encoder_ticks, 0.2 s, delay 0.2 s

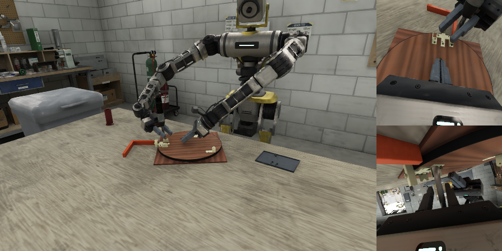R joints 53 45 -82 50 -19 64 -113, 521 -231 69, 21 90 -37, -97 24 3, 29. L joints 80 -3 -131 69 -11 -8 -68, 493 -155 44, 35 -70 -62, -90 -44 -1, 2. Torso joints 434. Base. Camera 1280 328 481, -80 -47 -37, -49 87 -4
2653,2564,1116,2617,1827,2778,764,29,2960,2017,555,2835,1924,1955,1276,2,434,0,0,2048

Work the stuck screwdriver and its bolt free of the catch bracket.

2652,2567,1116,2622,1827,2776,764,49,2960,2017,555,2836,1924,1954,1276,0,434,0,0,2048
